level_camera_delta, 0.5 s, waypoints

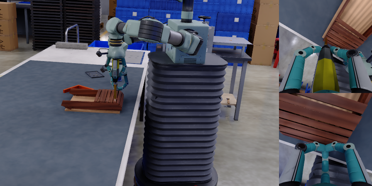R -92 577 1686, 0 99 -10, 26 10 96, 0, tips 0 -6 132, 5 3 132, -6 3 131. L -98 449 1546, 2 100 -2, -87 3 50, 27, tips 0 22 146, 19 -10 146, -19 -10 146. Base. Camera 652, 2 33 94, 100 -5 0

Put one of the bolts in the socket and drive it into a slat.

R500500500t500507496i490495493m511494492 L501495501500500500485t500471483i470521476m529521478 B500500500
